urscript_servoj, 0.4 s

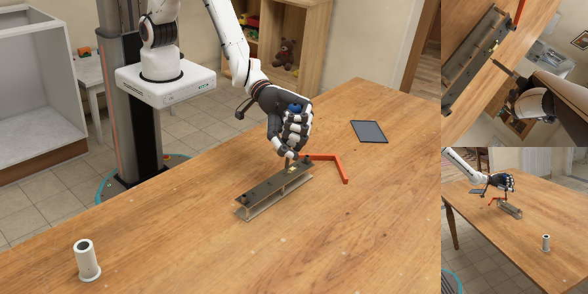R joints 7 29 112 22 -41 -91, 803 -170 189, 62 -77 -18, 73 64 -22, 0, tips 49 92 145, 29 58 90, 8 55 94, -13 49 88, -29 46 85. Torso joints 461. Base. Camera 1249 -845 717, -59 59 -55, 70 72 1
servoj([0.1195, 0.5032, 1.9552, 0.3798, -0.7214, -1.5882])
rq_move(255)
set_thumb([0.049, 0.092, 0.145])
set_index([0.029, 0.058, 0.090])
set_middle([0.008, 0.055, 0.094])
set_ring([-0.013, 0.049, 0.088])
set_little([-0.029, 0.046, 0.085])
set_torso([0.461])
set_base([0.000, 0.000, 0.0000])

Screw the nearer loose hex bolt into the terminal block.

servoj([0.0401, 0.4796, 1.9661, 0.5140, -0.7070, -1.6879])
set_thumb([0.049, 0.093, 0.145])
set_index([0.030, 0.066, 0.085])
set_middle([0.008, 0.064, 0.083])
set_ring([-0.015, 0.057, 0.075])
set_little([-0.030, 0.054, 0.067])
